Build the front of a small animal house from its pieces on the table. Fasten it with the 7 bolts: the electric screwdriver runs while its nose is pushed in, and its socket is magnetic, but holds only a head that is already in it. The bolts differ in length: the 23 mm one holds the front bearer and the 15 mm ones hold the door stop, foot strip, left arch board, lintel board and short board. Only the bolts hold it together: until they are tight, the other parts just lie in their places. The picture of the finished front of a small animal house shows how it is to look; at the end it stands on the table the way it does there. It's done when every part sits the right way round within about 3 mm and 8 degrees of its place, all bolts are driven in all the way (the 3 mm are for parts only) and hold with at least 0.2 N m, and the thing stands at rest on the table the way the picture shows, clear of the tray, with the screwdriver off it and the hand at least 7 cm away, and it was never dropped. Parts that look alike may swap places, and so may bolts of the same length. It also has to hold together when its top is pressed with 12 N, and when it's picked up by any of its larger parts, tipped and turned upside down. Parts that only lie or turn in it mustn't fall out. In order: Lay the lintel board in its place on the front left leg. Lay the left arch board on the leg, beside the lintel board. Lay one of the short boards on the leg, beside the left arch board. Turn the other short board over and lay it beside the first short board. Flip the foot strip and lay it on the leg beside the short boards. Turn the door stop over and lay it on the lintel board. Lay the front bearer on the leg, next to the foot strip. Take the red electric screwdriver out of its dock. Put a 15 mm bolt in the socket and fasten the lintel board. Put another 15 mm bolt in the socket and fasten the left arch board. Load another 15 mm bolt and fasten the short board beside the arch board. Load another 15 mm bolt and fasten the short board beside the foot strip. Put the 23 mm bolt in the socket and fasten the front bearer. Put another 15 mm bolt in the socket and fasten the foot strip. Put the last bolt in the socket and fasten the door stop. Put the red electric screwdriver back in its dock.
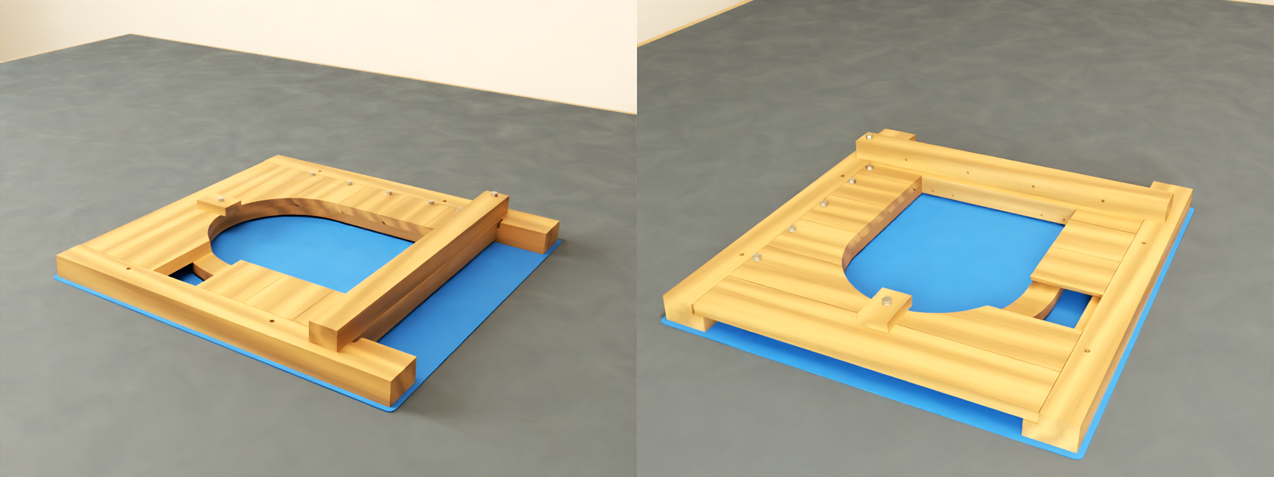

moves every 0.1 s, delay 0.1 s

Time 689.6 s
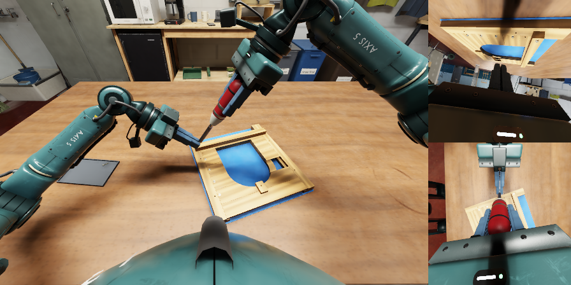C544 R509549325449586500481489598034e596537298 L492578325578562500501500600001e399577280 E500544

L502496500
hold
L501498500
L500500499
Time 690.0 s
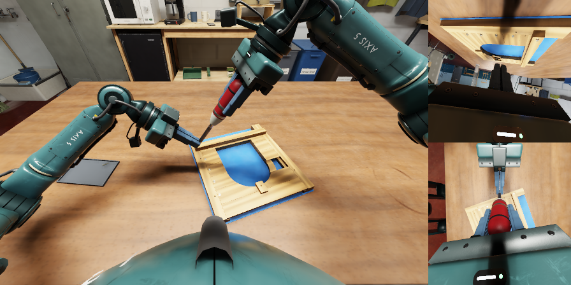C544 R509549325449586500481489598034e597537298 L492578325578562500501500600001e399576280 E500544

L499501499
L499501500
R499501500
L500500500
